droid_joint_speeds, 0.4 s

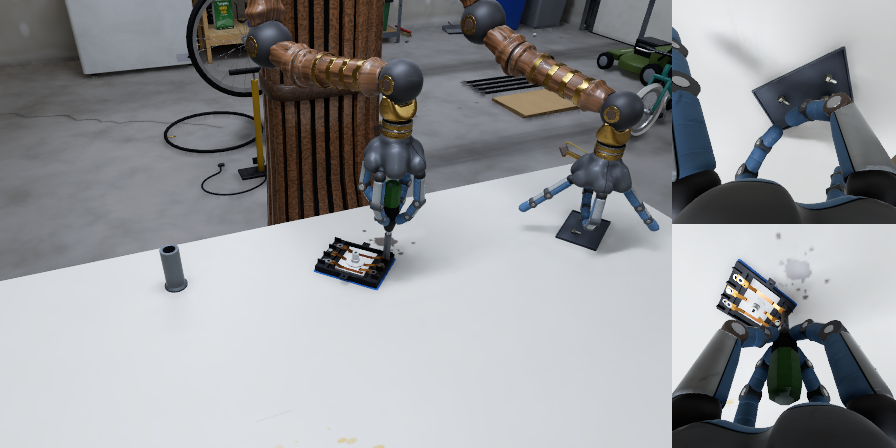R joints 13 6 -33 93 1 -97 -16, 567 -105 139, 3 -2 -100, 82 58 1, 26, tips 0 -23 178, 25 0 178, 0 23 178, -21 0 178. L joints 18 18 -5 63 2 -82 -51, 646 386 47, 0 0 -100, -79 61 0, 13, tips 0 17 163, 146 0 158, 0 -16 163, -145 0 159. Torso joints 627. Base. Camera 1401 -571 745, -77 32 -56, 38 93 1

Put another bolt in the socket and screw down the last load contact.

[0.00, 0.00, 0.01, 0.13, 0.00, -0.13, 0.00, 0.94, 0.000, 0.000, 0.000, 0.000, 0.000, 0.000, 0.000, 0.000, 0.000, 0.000, 0.000, 0.000, 0.00, -0.01, 0.00, 0.01, 0.00, 0.00, 0.00, 0.93, 0.000, 0.000, 0.000, 0.000, 0.000, 0.000, 0.000, 0.000, 0.000, 0.000, 0.000, 0.000, 0.001, 0.000, 0.000, 0.000]
